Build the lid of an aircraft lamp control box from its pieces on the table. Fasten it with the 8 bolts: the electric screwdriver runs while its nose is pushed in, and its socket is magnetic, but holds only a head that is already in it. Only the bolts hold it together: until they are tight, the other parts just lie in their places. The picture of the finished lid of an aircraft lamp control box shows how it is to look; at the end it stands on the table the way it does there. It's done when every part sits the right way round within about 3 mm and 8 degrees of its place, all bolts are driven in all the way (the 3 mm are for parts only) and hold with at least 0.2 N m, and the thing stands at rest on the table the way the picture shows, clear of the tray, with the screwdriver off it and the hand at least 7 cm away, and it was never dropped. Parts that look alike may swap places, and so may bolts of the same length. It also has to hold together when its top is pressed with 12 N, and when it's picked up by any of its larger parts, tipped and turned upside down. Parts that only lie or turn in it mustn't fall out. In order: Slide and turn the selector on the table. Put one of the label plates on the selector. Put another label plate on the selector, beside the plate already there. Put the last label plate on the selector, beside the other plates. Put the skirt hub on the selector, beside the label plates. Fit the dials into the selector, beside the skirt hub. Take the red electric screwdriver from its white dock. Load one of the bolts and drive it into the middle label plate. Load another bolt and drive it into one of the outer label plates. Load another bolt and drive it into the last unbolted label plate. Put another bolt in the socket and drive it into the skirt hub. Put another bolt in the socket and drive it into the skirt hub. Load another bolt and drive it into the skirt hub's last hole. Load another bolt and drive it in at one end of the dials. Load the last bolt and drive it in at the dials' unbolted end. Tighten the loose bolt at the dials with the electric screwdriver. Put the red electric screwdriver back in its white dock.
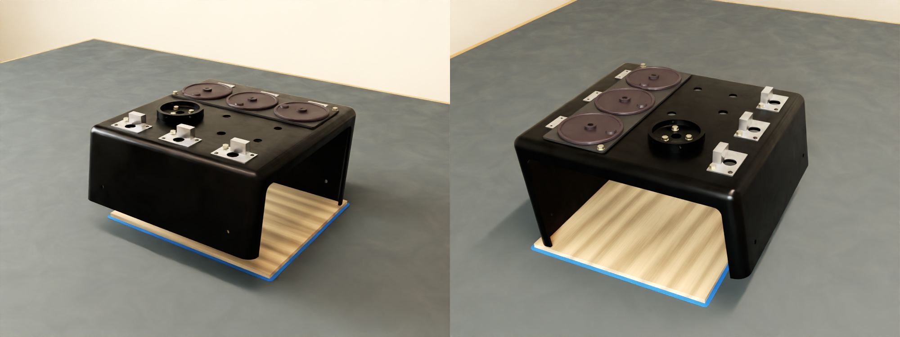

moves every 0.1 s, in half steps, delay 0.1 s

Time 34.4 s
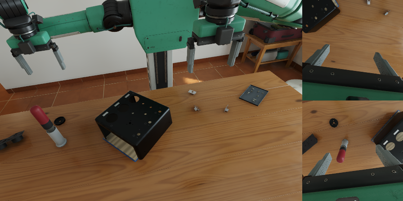C543 R397571381500600500599500516110e350556451 L536562352500600501599500516110e612540395

R502498502 L502498502
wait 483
E501497
E509482
E519459
E526444
E524449
hold
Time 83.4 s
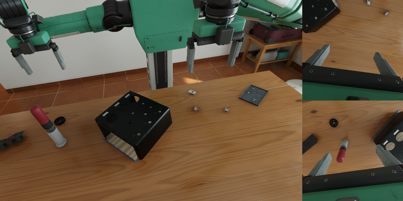C543 R397571381500600500599500516110e350556451 L536562352500600501599500516110e612540395

hold
L502498504
hold
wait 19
R502498504
R502502504
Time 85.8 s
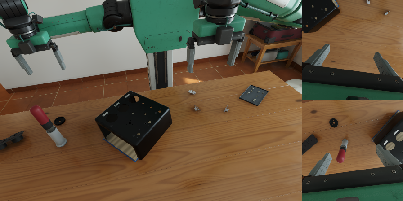C543 R397571381500600500599500516110e350556451 L536562353500600501599500516110e612540395

R502508504
R502514504
R502518504502500498500e500516500
R504524504502498498500
R506530504502498496500e502524500
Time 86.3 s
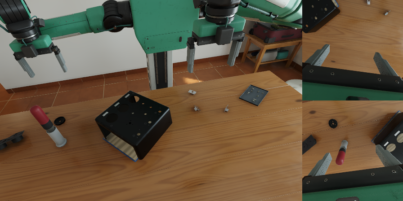C543 R397575381501600501599499516110e350558451 L536562353500600501599500516110e612540395

R510534504502496496500e504526498
R516540504502496496500e506534496
R520544502502494496500e508534492
R526546500502492496500e508536488
R532548498502490496500e510540484
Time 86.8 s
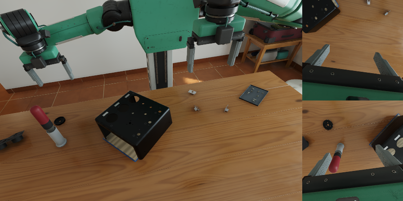C543 R400585381504600503598495520110e351566451 L536562353500600501599500515110e612540395

R542548496502488494500e512540478
R548548494502486494500e516540474
R556548495502484494500e518542468
R562544493500482496500e520540462
R570542493500478496500
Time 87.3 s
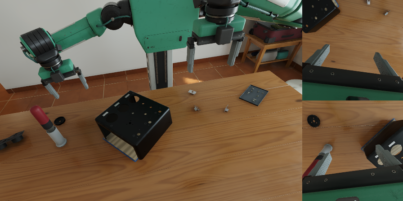C543 R412598379508599506594490532110e355577445 L536562353500600501599500516110e612540395

R574536493498476496500
R576530493496476496500
R576526495496476498500e533532446
R576522495496476500500e531518442
R574518497496474502500e531512442
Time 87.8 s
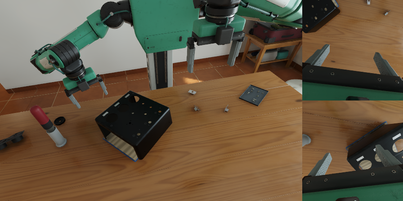C543 R431607377508599507585489551110e361586433 L536562352500600501599500516110e612540395

R572514499496474502500e533510442
R566510499494476502500e531504446
R562508501494478502500e528500450
R554506503494478502500e526496454
R548502502494480504500e524494456
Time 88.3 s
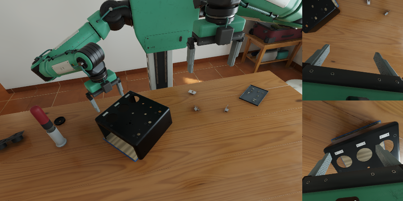C543 R448611376505600504572494569110e369588419 L536562352500600501599500516110e612540395

R540502504496484504500e522494462
R534500504496486504500e520492468
R526500504496488504500e516492474
R520500504496490502500
R514500502498494502500e508496486
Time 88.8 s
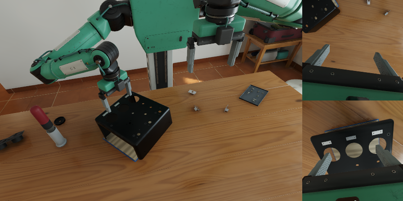C543 R457612377500600500562499578110e374586410 L536562353500600501599500516110e612540395

R508498502
hold
hold
hold
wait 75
R502502500
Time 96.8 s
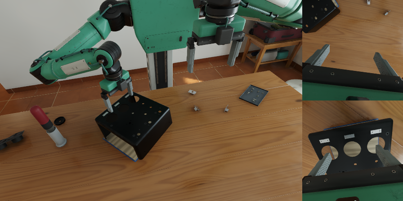C543 R458612377500600500561500579110e375585408 L536562353500600501599500516110e612540395

R504508498e498494498
R506516496500498500500e496486496
R506522496
R506528498
R504530500
